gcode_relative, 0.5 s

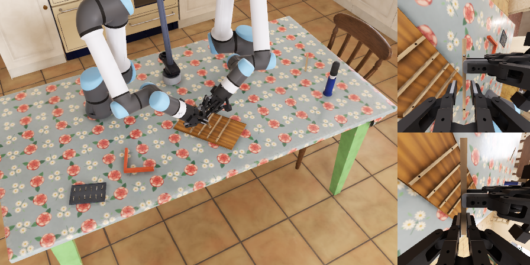R 477 -36 891, 0 71 -71, -1 71 71, 9. L 436 -3 889, 0 -71 -71, 0 -71 71, 26. Camera 1603 -565 2151, -62 28 -73, 42 91 -1

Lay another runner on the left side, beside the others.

T1 G91 G1 X0.0 Y-0.1 Z0.0 A0.0 B0.0 C0.0 S0.0
T2 G91 G1 X0.2 Y-0.5 Z0.1 A0.0 B0.0 C0.0 S0.0
